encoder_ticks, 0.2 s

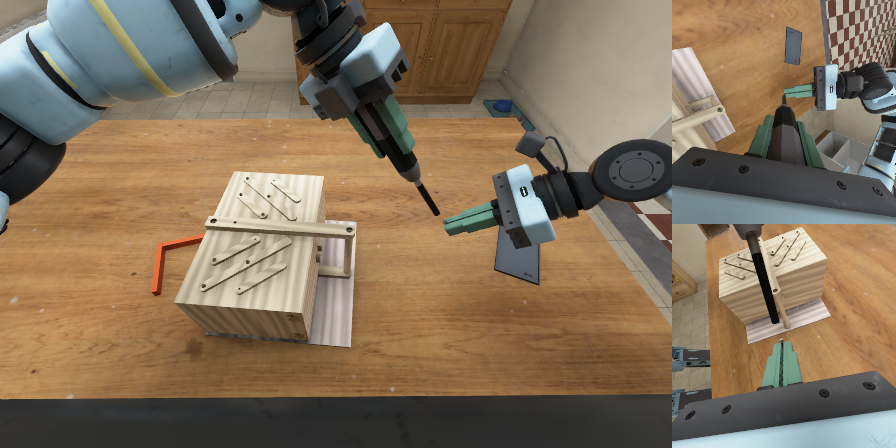R joints 111 70 -97 117 120 -44 133, 454 -193 223, 14 74 -65, 98 -20 -2, 2. L joints 117 16 -74 86 -69 75 39, 478 -75 363, -13 -58 -80, -49 -66 57, 29. Torso joints 437. Base. Camera 173 -1 582, 62 0 -78, -1 -100 0
3310,2839,946,3379,3417,1553,3558,2,3374,2227,1204,3026,1267,2904,2489,29,437,0,0,2048

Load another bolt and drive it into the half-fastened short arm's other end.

3310,2839,946,3379,3416,1553,3558,0,3374,2228,1205,3026,1268,2904,2489,0,437,0,0,2048
